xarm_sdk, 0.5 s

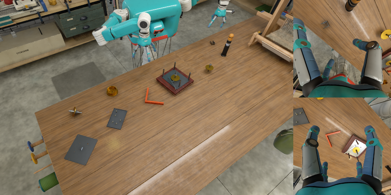R 451 -248 1082, 0 0 -100, 0 100 0, 126, tips 0 -73 123, 72 0 123, 0 72 123, -72 0 123. L 278 451 1023, 0 0 -100, 98 21 0, 70, tips 0 42 123, 95 0 109, 0 -41 123, -95 0 110. Base. Camera 1327 -617 1845, -56 25 -79, 40 92 0
right.set_servo_cartesian([451.3, -247.8, 1081.9, -180.0, 0.0, 179.9])
right.set_gripper_position(850)
right.move_thumb(0.0, -72.6, 123.2)
right.move_index(72.4, 0.0, 123.3)
right.move_middle(0.0, 72.4, 123.3)
right.move_ring(-72.4, 0.0, 123.3)
left.set_servo_cartesian([278.2, 450.7, 1023.1, -180.0, 0.2, 102.3])
left.set_gripper_position(469)
left.move_thumb(0.0, 42.3, 122.8)
left.move_index(95.3, 0.0, 109.1)
left.move_middle(0.0, -40.7, 122.6)
left.move_ring(-94.9, 0.0, 109.6)
base.move(0.0, 0.0, 0.0)

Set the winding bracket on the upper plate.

right.set_servo_cartesian([451.1, -247.8, 1081.9, -180.0, 0.1, 179.9])
left.set_servo_cartesian([219.0, 515.6, 943.0, -180.3, 0.2, 136.9])
left.set_gripper_position(403)
left.move_thumb(0.0, 37.1, 122.9)
left.move_index(96.2, 0.0, 108.2)
left.move_middle(0.0, -36.4, 123.2)
left.move_ring(-96.7, 0.0, 108.4)
